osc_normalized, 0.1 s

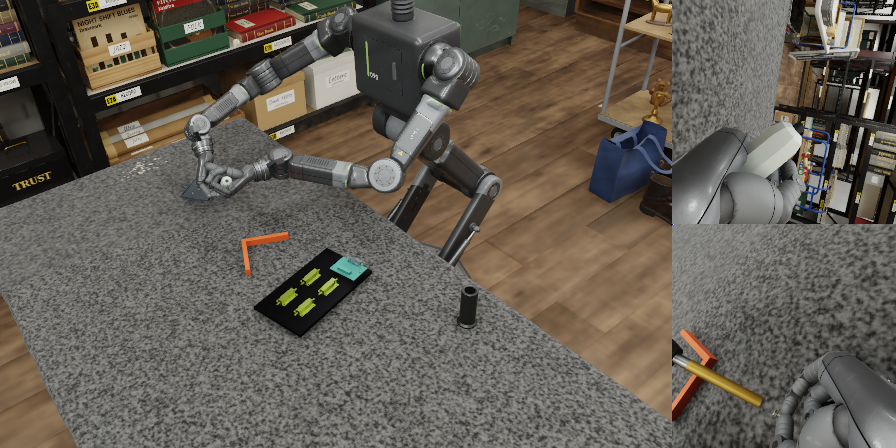R 541 -196 59, -37 80 -47, 86 9 -51, 0, tips 18 41 104, 19 54 106, 6 45 63, -10 43 56, -22 42 51. L 643 -93 217, 71 -53 45, -69 -42 59, 0, tips 35 -64 102, 20 -39 66, 6 -38 67, -9 -34 62, -22 -32 59. Base. Camera 1222 1295 1155, -46 -64 -61, -78 62 -5

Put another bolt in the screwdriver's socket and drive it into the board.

[0.000, 0.000, 0.000, -0.004, -0.003, -0.007, 1.00, 0.000, 0.000, 0.000, 0.000, 0.000, 0.000, 0.000, 0.000, 0.000, 0.000, 0.000, 0.000, 0.000, 0.000, 0.000, 0.000, 0.000, 0.000, 0.000, 0.000, 0.000, 1.00, 0.000, 0.000, 0.000, 0.000, 0.000, 0.000, 0.000, 0.000, 0.000, 0.000, 0.000, 0.000, 0.000, 0.000, 0.000, 0.000, 0.000, 0.000]
